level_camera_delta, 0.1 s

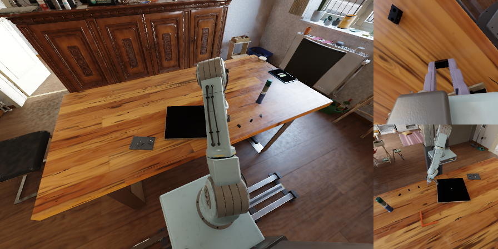R 260 714 576, 34 94 -8, -24 0 -97, 23. Base. Camera 746, 0 77 64, 100 0 0

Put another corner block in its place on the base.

R500487500500500500477
